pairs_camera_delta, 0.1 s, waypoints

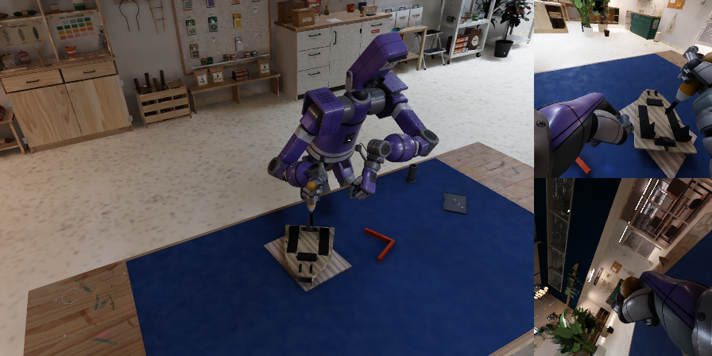R 191 72 1341, 42 40 -81, -91 22 -35, 0, tips 36 63 103, 20 36 71, 6 34 70, -9 32 64. L 328 77 1501, -56 62 54, -15 -72 67, 0, tips 35 -65 102, 21 -42 64, 5 -40 64, -10 -38 58. Base. Camera 1104, -5 -84 -54

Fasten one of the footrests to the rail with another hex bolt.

R: position x=+1 y=-1 z=+0 rotation rx=+0.7 ry=+0.2 rz=-0.1 thumb thumb_x=-1 thumb_y=+3 thumb_z=-1 index index_x=+2 index_y=+9 index_z=-13 middle middle_x=+0 middle_y=+10 middle_z=-10 ring ring_x=-1 ring_y=+9 ring_z=-11 | L: position x=+1 y=+0 z=+0 rotation rx=+0.0 ry=+0.0 rz=+0.0 thumb thumb_x=+0 thumb_y=-1 thumb_z=+0 index index_x=+0 index_y=+0 index_z=+1 middle middle_x=+0 middle_y=+0 middle_z=+0 ring ring_x=+0 ring_y=+0 ring_z=+1 | base forward=+0 left=-57 turn_left=+0.0
